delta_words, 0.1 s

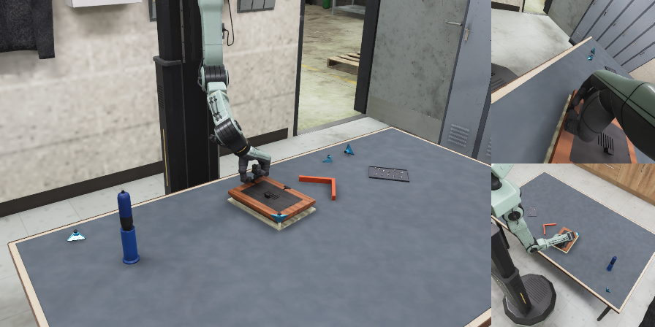R 36 798 1473, 2 100 -1, 76 -1 65, 4, tips 22 39 129, 24 71 131, 8 53 78, -13 51 69. Base. Camera 836, 0 44 90, 100 -1 0

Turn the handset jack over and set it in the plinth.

R right 1 down 1 tipright 1 close 4t500503499i501497499m500500500r500500500 B500500500
